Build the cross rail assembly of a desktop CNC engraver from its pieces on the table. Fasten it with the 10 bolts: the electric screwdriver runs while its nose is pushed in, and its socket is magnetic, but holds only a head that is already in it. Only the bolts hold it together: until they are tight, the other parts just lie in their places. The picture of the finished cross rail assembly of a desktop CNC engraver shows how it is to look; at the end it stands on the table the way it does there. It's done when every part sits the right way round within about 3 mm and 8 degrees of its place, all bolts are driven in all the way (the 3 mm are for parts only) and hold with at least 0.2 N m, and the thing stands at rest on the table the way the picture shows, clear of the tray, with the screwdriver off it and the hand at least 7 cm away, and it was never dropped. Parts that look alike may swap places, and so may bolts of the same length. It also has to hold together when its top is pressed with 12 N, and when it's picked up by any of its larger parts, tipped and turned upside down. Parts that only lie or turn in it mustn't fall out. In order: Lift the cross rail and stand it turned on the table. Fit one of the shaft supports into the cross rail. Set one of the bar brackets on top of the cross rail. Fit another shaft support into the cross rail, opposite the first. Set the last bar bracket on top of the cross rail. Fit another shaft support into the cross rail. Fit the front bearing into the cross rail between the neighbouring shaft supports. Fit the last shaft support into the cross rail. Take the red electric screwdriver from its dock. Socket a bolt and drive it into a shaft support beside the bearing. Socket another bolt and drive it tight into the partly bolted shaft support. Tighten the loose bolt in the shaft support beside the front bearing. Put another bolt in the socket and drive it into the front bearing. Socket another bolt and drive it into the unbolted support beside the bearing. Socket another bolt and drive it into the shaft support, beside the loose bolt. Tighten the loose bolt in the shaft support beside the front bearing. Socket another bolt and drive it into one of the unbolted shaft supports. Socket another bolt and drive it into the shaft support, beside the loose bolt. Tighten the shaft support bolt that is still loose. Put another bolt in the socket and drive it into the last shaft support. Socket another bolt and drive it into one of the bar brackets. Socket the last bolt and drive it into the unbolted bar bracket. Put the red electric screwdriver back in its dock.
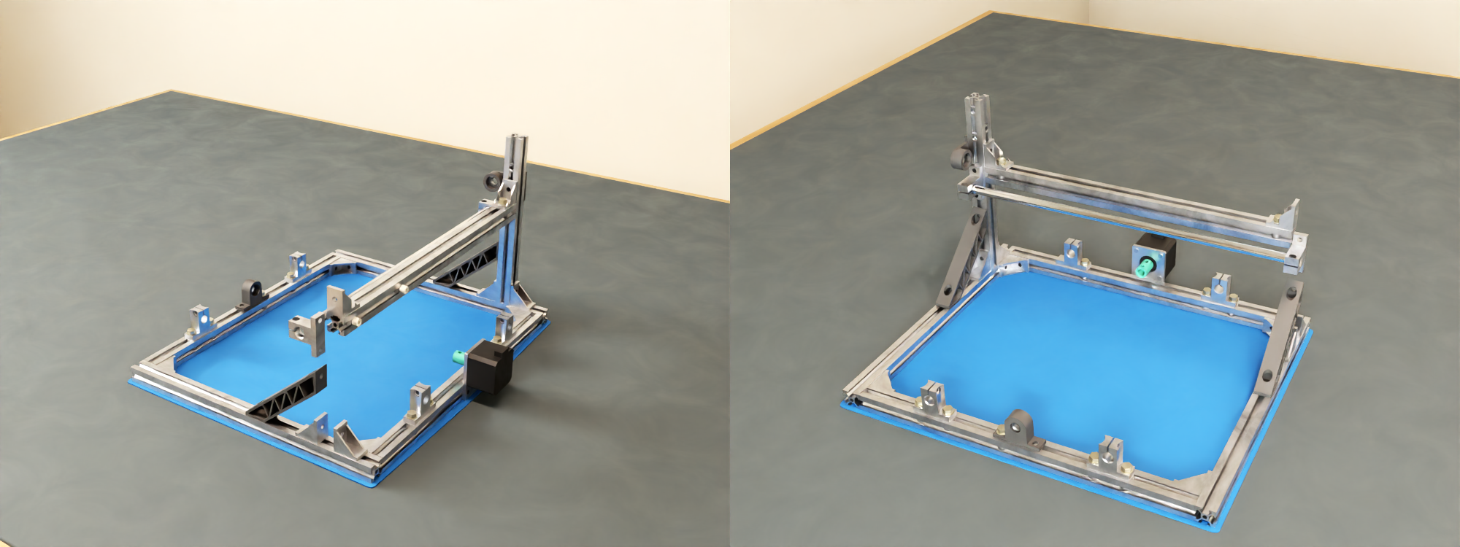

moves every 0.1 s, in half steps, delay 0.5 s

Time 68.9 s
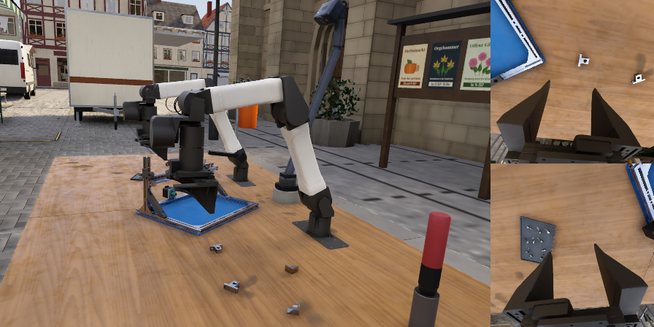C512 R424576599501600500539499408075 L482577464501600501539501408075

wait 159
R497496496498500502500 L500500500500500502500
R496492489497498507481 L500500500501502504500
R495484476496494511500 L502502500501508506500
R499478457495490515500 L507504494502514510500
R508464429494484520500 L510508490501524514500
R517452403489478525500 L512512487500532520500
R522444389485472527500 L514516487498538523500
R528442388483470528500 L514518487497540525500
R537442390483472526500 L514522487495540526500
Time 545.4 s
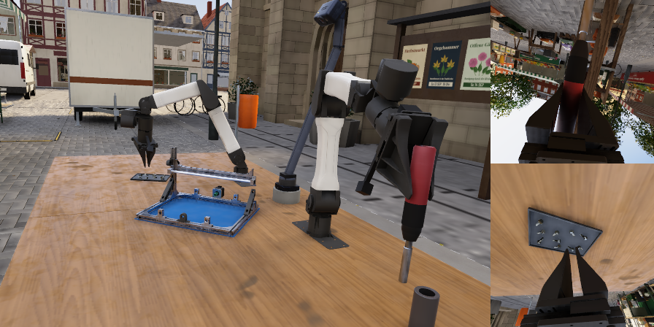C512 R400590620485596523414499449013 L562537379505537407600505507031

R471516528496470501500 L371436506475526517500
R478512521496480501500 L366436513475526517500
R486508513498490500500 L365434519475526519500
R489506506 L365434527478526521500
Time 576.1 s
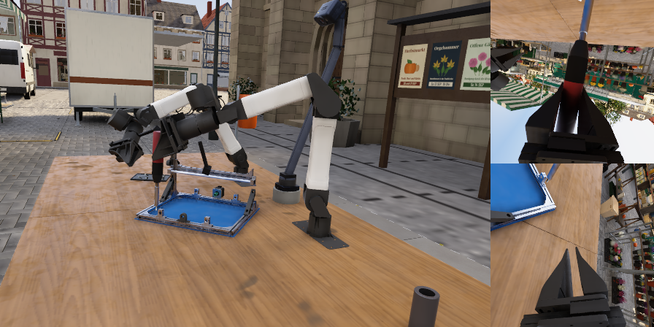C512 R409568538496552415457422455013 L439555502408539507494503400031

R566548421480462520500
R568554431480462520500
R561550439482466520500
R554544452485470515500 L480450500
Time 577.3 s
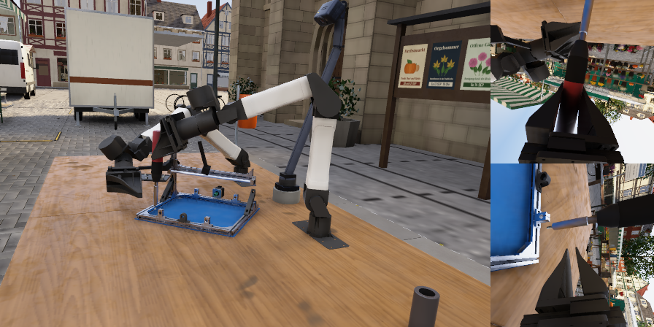C512 R431580502530529409505404471013 L438555502408539507494503400031

R502506498
hold
hold
hold
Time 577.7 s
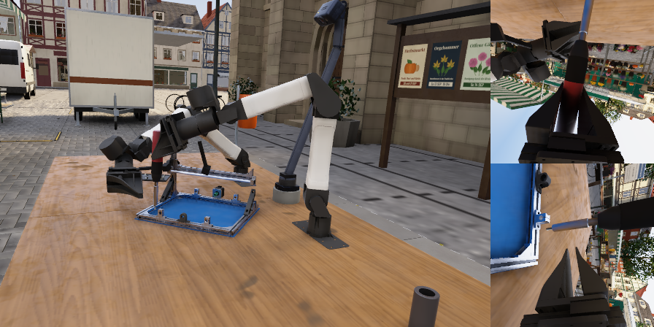C512 R432580502531529409505404471013 L438555502408539507494503400031

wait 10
L480450500
R502504498 L482456500502500518500
R500500500500500500500 L484466501503500516500
R500500500 L486470503503500514500
R502500500
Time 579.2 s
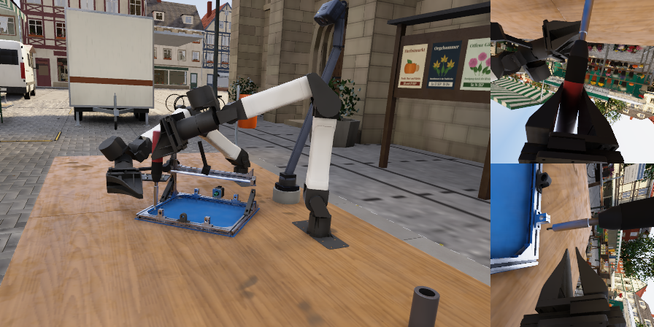C512 R431581502531529409505404472013 L439555502408539506494503400031

L484462499
hold
hold
hold
hold
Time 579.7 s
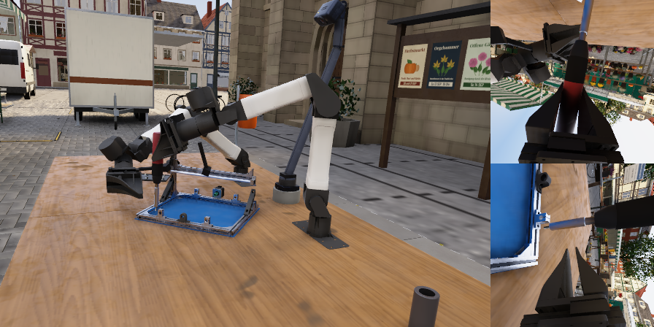C512 R431580502531529409505404472013 L439556502409540507494504400031

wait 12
L482460502
hold
hold
hold
hold
hold
hold
hold
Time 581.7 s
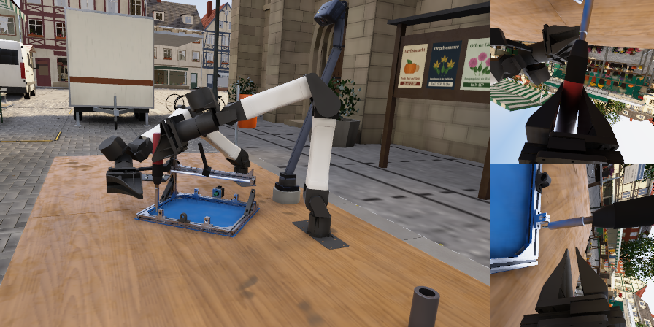C512 R431580502531529409505404472013 L439556502409540507495504400031

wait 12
L482456502502500518500
L484452501
L485452499502500520500
hold
hold
hold
L482444502
hold
hold
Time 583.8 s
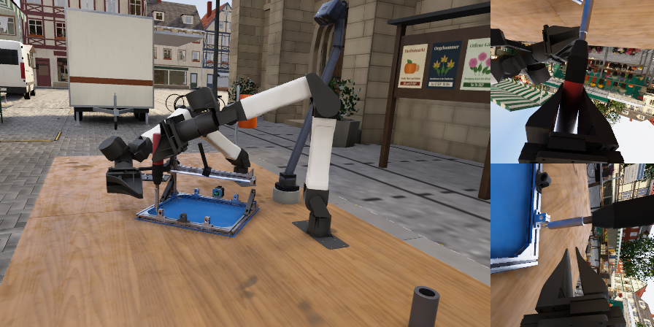C512 R431580502531529409505404472013 L439557502409541507495504400031

L482444502
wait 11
L480438502500500522500
L478426502501500526500
L476422501
hold
hold
hold
hold
hold
hold
hold
hold
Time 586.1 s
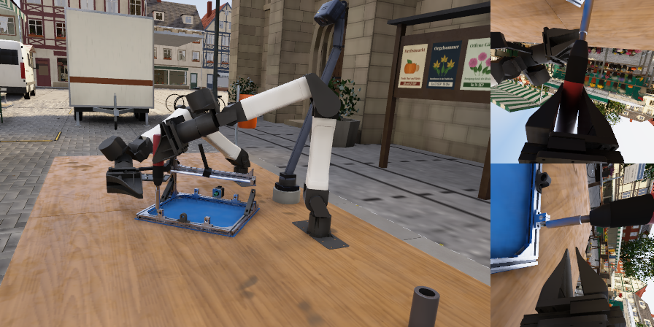C512 R431580502531529409505404472013 L439557502409541507494504400031

hold
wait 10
L476422503
hold
L476422501501500526500
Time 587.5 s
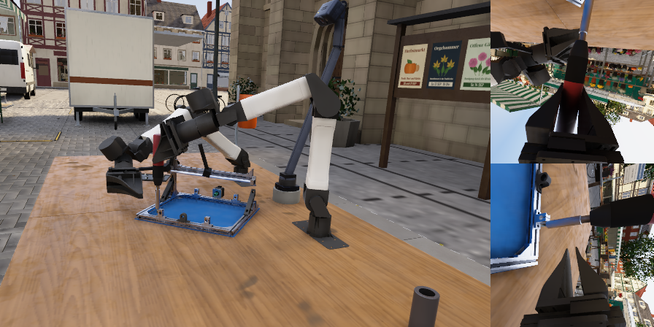C512 R431580502531529409505404472013 L439557502409541507494504400031

hold
hold
hold
hold
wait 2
